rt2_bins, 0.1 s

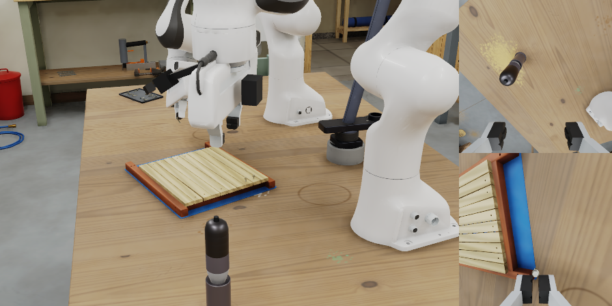R 423 -198 96, 14 50 -86, 20 -86 -47, 6. L 438 542 330, 0 0 -100, -50 -86 0, 60. Camera 587 1299 625, -18 -90 -40, -98 21 -2

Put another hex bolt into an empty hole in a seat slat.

0 124 146 129 125 121 149 255 128 128 128 128 128 128 65
